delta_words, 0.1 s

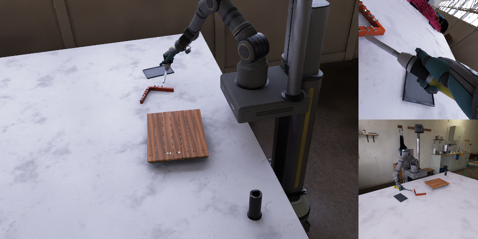R -116 1006 1825, -10 99 -6, -99 -9 7, 0, tips 57 80 65, 17 26 66, 4 23 53. Base. Camera 1802, -4 59 80, 100 6 0

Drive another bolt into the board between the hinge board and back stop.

R up 1 near 8 cw 1 tipleft 1t498501501i500499493m500503496
